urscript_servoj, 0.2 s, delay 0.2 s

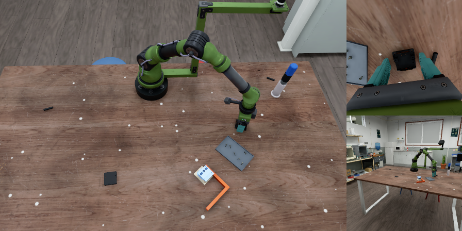R joints -49 42 17 92 -28 51 -14, 239 426 24, 3 7 -100, -95 32 0, 70. Camera 773 56 1013, -51 4 -86, 4 100 2
servoj([-0.8479, 0.7367, 0.2886, 1.6013, -0.4929, 0.8885, -0.2408])
rq_move(65)

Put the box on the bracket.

servoj([-0.8507, 0.7536, 0.2846, 1.6032, -0.4922, 0.8647, -0.2303])
